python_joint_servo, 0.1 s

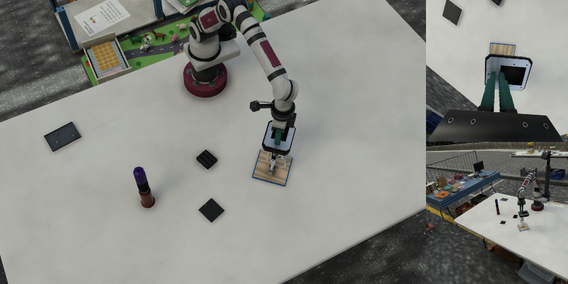R joints -4 30 81 -22 77 -63, 462 33 216, 6 0 -100, -72 69 -4, 7. Camera 1059 -482 1519, -45 22 -87, 45 90 -1
arm.servo_j([-0.074, 0.530, 1.417, -0.383, 1.343, -1.104])
arm.gripper.move(0.007)

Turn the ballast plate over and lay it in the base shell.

arm.servo_j([-0.070, 0.539, 1.402, -0.387, 1.374, -1.122])
arm.gripper.move(0.000)
